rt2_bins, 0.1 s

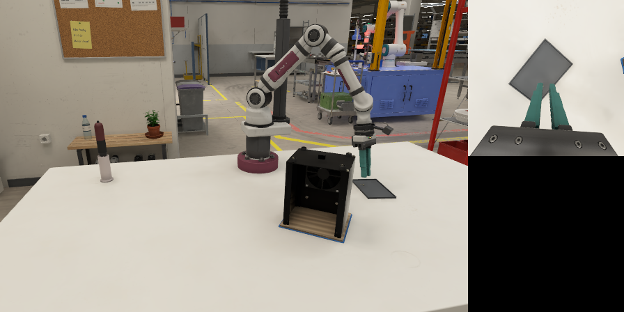R 284 314 56, 19 6 -98, 43 -90 3, 13. Camera 1206 -345 497, -92 19 -34, 20 98 -1

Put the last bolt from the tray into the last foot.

0 128 128 123 128 128 128 213
